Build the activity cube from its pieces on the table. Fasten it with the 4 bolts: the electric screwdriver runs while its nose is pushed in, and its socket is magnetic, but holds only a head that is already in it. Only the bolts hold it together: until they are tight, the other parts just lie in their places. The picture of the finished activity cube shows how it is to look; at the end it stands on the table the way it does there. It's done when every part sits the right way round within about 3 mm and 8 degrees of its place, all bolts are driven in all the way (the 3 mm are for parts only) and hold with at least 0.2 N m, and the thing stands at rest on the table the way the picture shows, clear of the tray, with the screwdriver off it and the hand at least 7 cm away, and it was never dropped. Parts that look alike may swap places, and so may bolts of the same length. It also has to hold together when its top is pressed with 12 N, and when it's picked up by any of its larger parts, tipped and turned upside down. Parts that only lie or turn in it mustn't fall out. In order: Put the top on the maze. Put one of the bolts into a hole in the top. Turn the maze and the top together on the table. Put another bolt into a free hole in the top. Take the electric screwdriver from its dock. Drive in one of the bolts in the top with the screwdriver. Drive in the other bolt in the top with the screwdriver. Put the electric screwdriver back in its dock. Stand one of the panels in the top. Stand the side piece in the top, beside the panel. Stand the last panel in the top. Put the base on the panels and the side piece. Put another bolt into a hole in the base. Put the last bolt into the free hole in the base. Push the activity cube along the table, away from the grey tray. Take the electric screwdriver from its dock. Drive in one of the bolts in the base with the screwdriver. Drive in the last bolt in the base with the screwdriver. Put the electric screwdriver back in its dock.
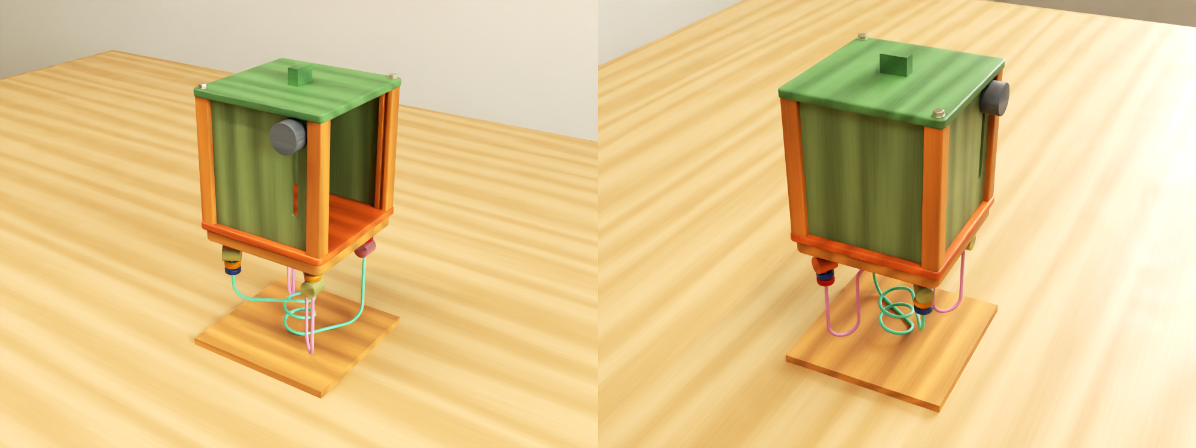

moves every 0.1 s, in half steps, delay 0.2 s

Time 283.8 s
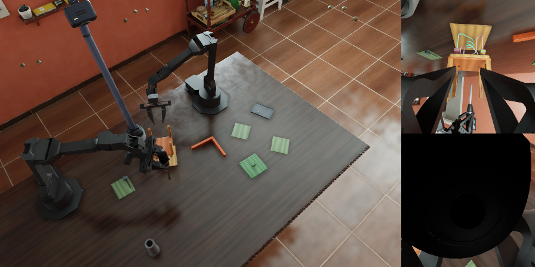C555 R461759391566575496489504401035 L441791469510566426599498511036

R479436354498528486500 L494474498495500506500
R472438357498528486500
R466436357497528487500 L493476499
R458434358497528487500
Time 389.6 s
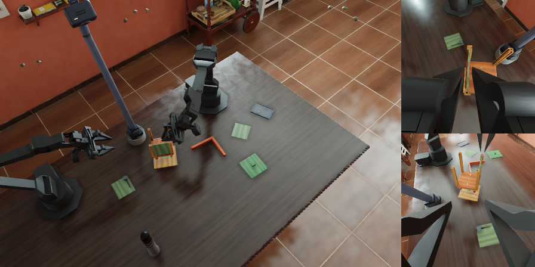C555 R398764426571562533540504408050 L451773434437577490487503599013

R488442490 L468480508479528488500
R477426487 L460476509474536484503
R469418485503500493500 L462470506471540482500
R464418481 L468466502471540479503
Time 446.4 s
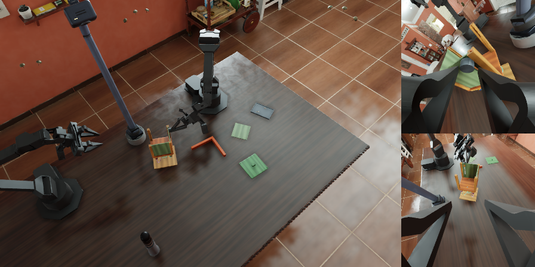C555 R390750423572561534541503409050 L459785453421533448489575565030

L538464526
L521468528497502500500
L509476520497504500500
hold
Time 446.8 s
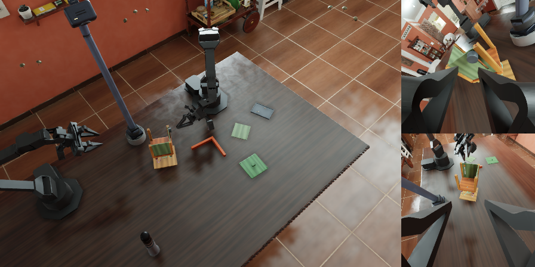C555 R390750423572561534541503409050 L465781456422533447487575565030

hold
hold
hold
hold
hold
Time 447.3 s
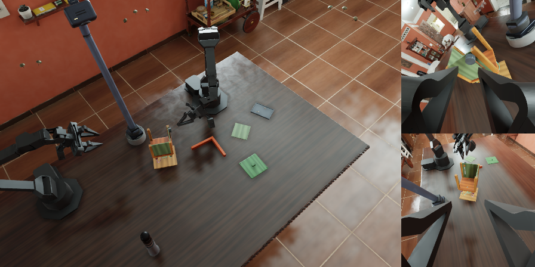C555 R390750423572561534541503409050 L466780458421533449489575566030

hold
hold
hold
hold
hold
hold
hold
hold
hold
hold
hold
hold
hold
hold
hold
hold
hold
hold
hold
hold
hold
hold
hold
hold
hold
hold
hold
hold
hold
hold
hold
hold
hold
hold
hold
hold
L503486500
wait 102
L501486496496496502504
L502486488496490505500
L506486479497480507500
L514490470500470510500
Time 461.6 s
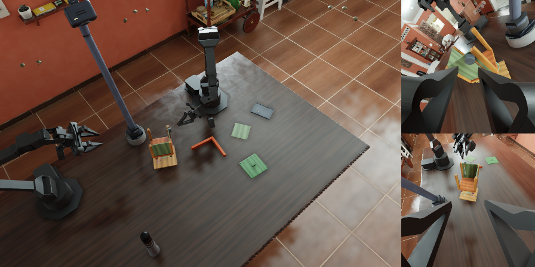C555 R390750423572561534541503409050 L466780458421533448488575565034

L522494466503462513500
L532498464506456515500
L539504467509454515503
L544510471512452514500
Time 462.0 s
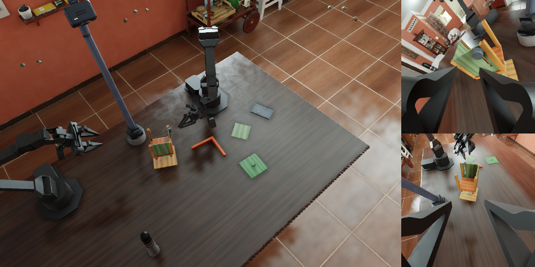C555 R390750423572561534541503409050 L468780454428531438477573564034

L547514476513454513503
L549518480516454513500
L553520486516454513500
L556524488517454511500
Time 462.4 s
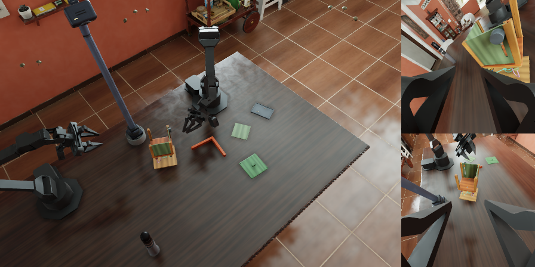C555 R390750423572561534541503409050 L475784449443532424455566561038

L560526492517454511503
L566528494518454509500
L571528498521454509500
L574526501521454509500
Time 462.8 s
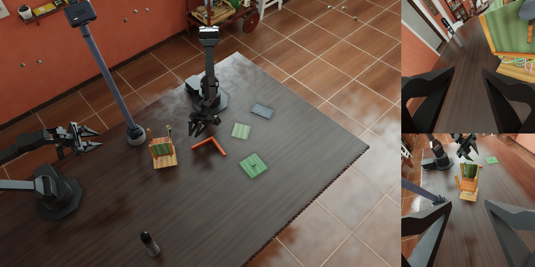C555 R390750423572561534541503409050 L485790447464539415435555552041

L577526503521454509500
L579524504521452509500
L579524507521452509505
L578524509521454509500
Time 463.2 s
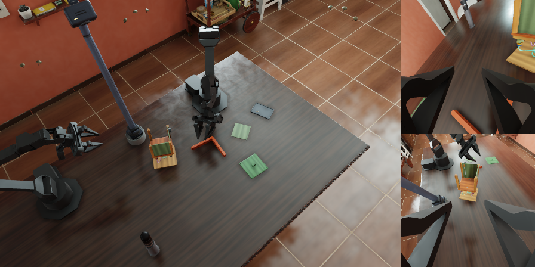C555 R390750423572561534541503409050 L496796447483549414422546542041

L577524513522456510500
L576524515522456510497
L571522516524456512500
L568518521524456512500
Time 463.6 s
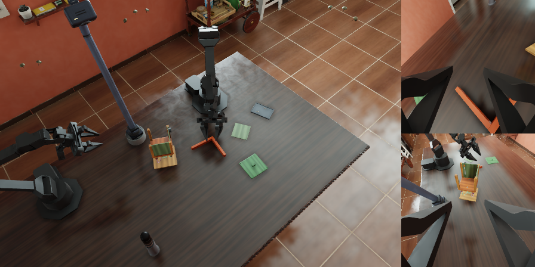C555 R390750423572561534541503409050 L508802450501560420411538527046

L566516527526458513500
L560516530524460514500
L556516532525460517500
L549516535525460520500
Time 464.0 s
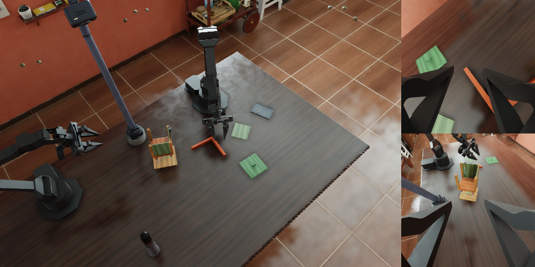C555 R390750423572561534541503409050 L517806454513571430406531513043

L542514537524462522500
L534512540525464523500
L526510541524464524500
L517508539524466527500
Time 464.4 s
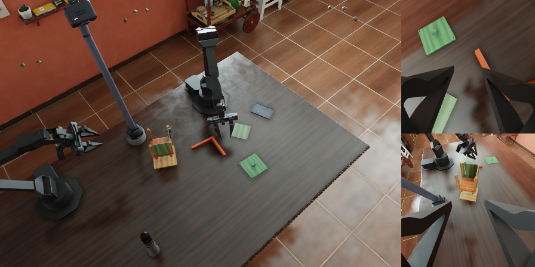C555 R390750423572561534541503409050 L525812462519583448402519494043

L508504538523468529500
L500502536522470533500
L494498533521472535500
L488494531521474538500
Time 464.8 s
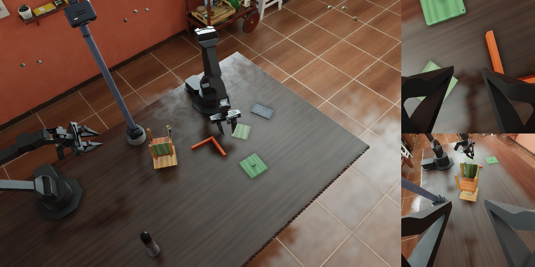C555 R390750423572561534541503409050 L527815470514593465403506478043

L484492526520474536500
L484488523518472538500
L485488519518470538500
L490488515518468538500
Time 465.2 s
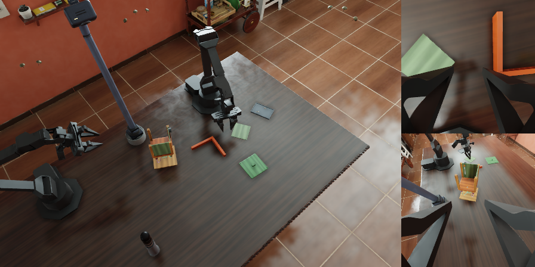C555 R390750423572561534541503409050 L525816477498598479407490464043

L494488511520468536500
L501490508521466532500
L508492506523466529500
L513494506524464524500
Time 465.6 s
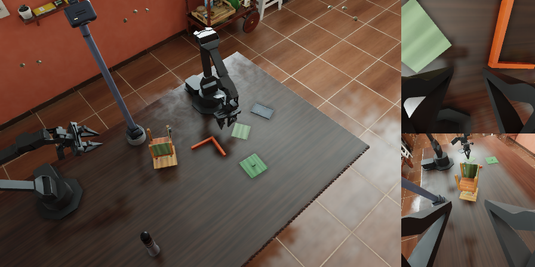C555 R390750423572561534541503409050 L522815481483598490419480444043

L522498505526464521500
L529504508527464517500
L535510510529464515500
L538512513531464512500
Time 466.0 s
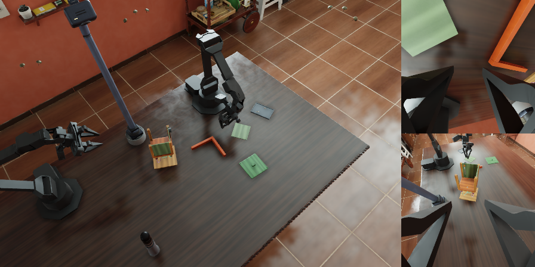C555 R390750423572561534541503409050 L524816483468595499433477430043

L538512513532464511500
L538512513534466509500
L536512513531468509500
L530510511528474507500
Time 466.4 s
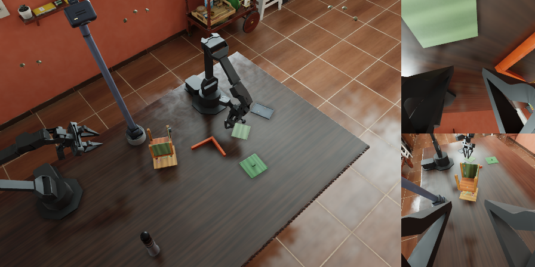C555 R390750423572561534541503409050 L528819486460591509450487414043

L523506506519480505500
L516502503512488502500
hold
hold
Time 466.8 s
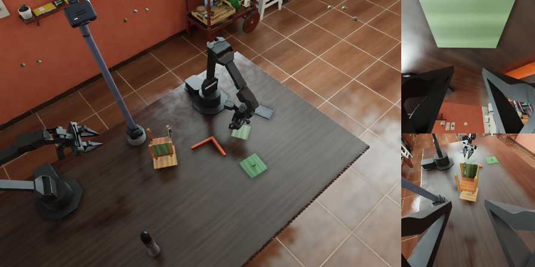C555 R390750422572561534541503409050 L532821488454587517462498407043

L508494493
hold
hold
hold
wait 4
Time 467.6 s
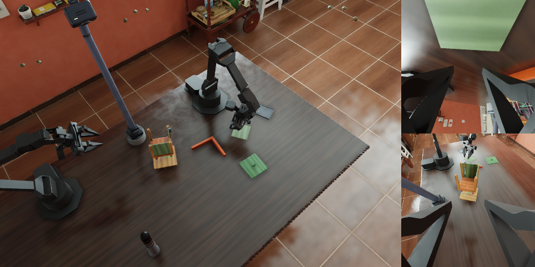C555 R390750422572561534541503409050 L532821489454587518463500407043

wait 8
L507502495
L505516497497498500500
L507528495
L504536495
L504532495
L503524497
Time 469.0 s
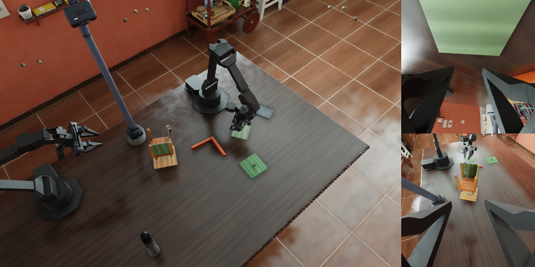C555 R390750422572561534541503409050 L533825488453587518464500407043

L503514497
hold
L511502496
L523498493498500499500
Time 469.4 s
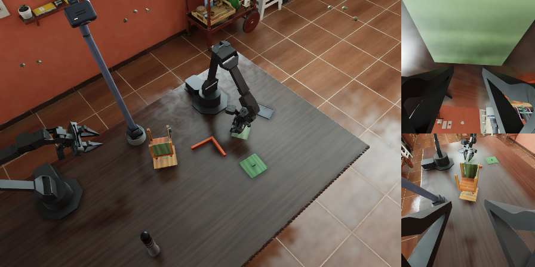C555 R390750422572561534541503409050 L533828488453587517464499407043

L541498487
L556496481
L567496477
L574498475
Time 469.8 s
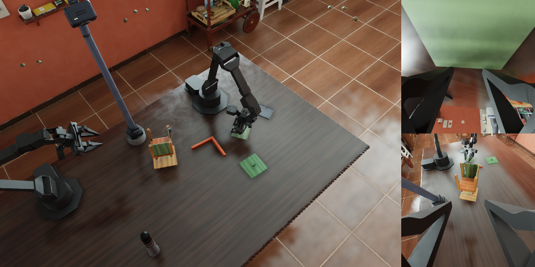C555 R390750422572561534541503409050 L535829487452586519463500407043

L578498476
L577498475
L580498474
L581496476
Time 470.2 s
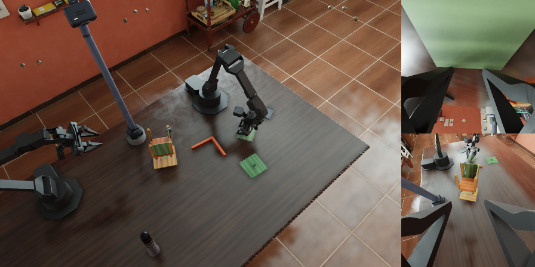C555 R390750422572561534541503409050 L543829485452586519463500407043

L584496475
L583496477
L580498477
L577498477498496493500
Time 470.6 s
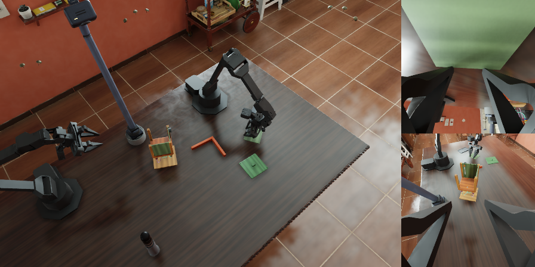C555 R390750422572561534541503409050 L553829481452586519463499407043

L580498477
L582498478
L583498480
L583496480
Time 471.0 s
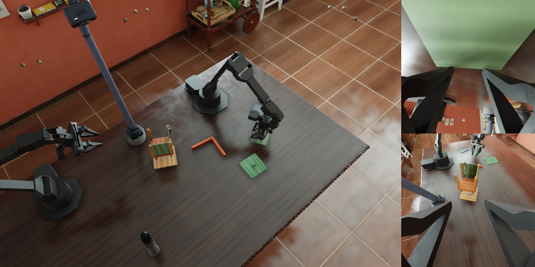C555 R390750422572561534541503409050 L562829478452585519463500407043

L580496480
L576498482
L567496484
L558496488
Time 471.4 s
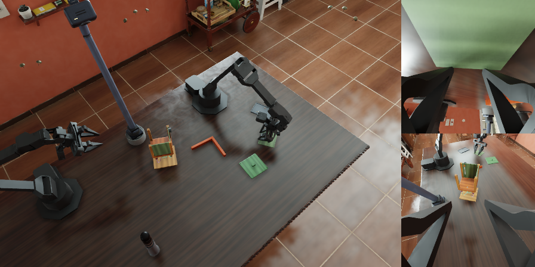C555 R390750422572561534541503409050 L571829474452586519463500407043

L549496490496498492500
L536496493
L521486496
L507472498496496492500
